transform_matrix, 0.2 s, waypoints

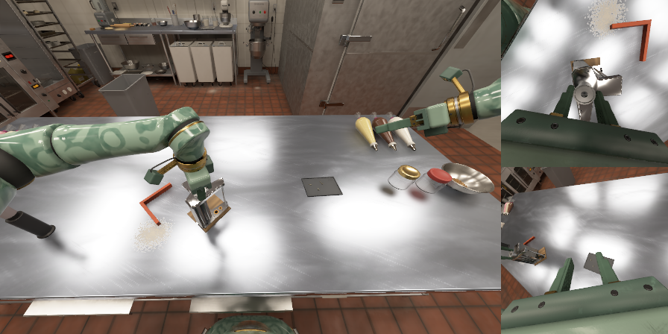R 569 -382 314, 49 57 -67, 57 -78 -25, 42. L 442 147 191, 7 11 -99, 87 49 11, 38. Base. Head 0 46. Camera 159 0 581, 69 0 -72, 0 -100 0
right matrix: 0.661 0.572 0.485 0.569 0.260 -0.782 0.567 -0.382 0.703 -0.249 -0.666 0.314; gripper: 0.042
left matrix: -0.493 0.867 0.069 0.442 0.868 0.485 0.108 0.147 0.061 0.113 -0.992 0.191; gripper: 0.038
base: 0.000 0.000 0.000
head: 0.000 0.807

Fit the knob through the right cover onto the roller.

right matrix: 0.661 0.572 0.485 0.569 0.260 -0.781 0.568 -0.382 0.704 -0.249 -0.665 0.313
left matrix: -0.487 0.872 -0.046 0.446 0.864 0.488 0.120 0.145 0.127 0.019 -0.992 0.191; gripper: 0.000
head: -0.002 0.808
